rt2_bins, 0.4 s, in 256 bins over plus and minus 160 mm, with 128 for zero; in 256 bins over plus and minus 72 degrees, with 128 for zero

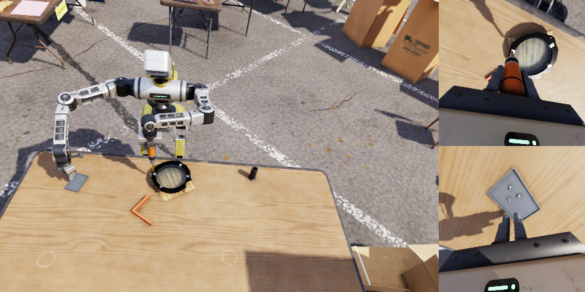R 479 -458 57, 3 -2 -100, 68 73 1, 10. L 434 -18 251, -1 0 -100, -10 99 1, 37. Base. Camera 1431 153 1396, -67 12 -73, 5 99 12

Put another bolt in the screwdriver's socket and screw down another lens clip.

0 122 135 113 128 128 128 231 128 128 128 128 128 128 193 128 128 128
